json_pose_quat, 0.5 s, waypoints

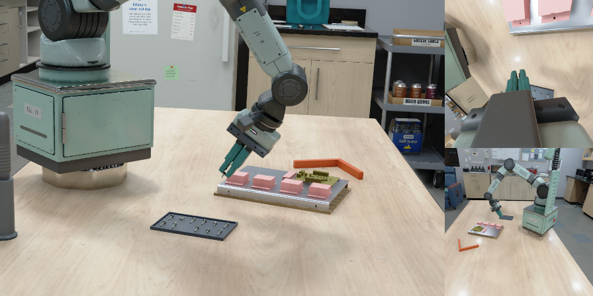R 351 129 87, -46 -26 -85, 74 42 -53, 6. Camera 1439 -890 502, -71 66 -24, 67 74 4
{"arm": {"position": [0.351, 0.129, 0.087], "rotation": [0.140, -0.483, -0.831, 0.237], "gripper": 0.006}}

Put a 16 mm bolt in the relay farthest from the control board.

{"arm": {"position": [0.291, 0.224, 0.086], "rotation": [-0.149, -0.509, -0.824, 0.200], "gripper": 0.000}}
